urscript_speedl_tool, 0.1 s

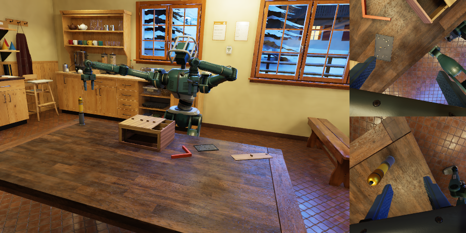R -705 313 1872, 0 100 0, 56 0 83, 56. L 130 254 1511, 0 100 0, -23 0 97, 110. Base. Camera 1369, 1 27 96, 100 -5 0

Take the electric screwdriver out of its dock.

speedl(in_tool([0.006, -0.002, -0.005, 0.00, 0.00, 0.00]), a=5) # right
rq_move(126) # right
speedl(in_tool([0.000, 0.000, 0.000, 0.00, 0.00, 0.00]), a=5) # left
rq_move(0) # left
set_base([0.155, -0.048, 0.03])
